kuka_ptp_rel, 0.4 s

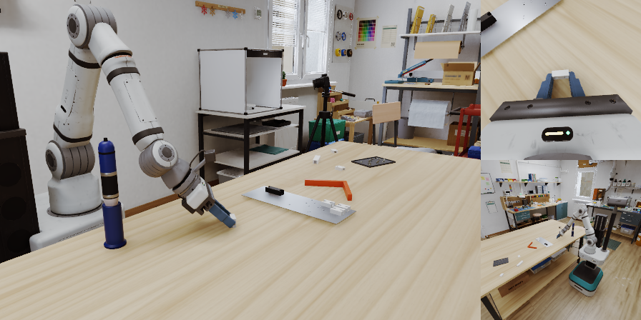R joints 95 22 126 92 32 -132, 134 -527 779, 49 -50 -71, -71 -70 0, 31. Torso joints 306. Base. Camera -544 -1025 1147, 80 54 -25, 56 -83 0

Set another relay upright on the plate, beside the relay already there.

PTP_REL {A1 -0.12, A2 -1.53, A3 -0.54, A4 -3.34, A5 0.28, A6 4.76}
GRIP(24.0)
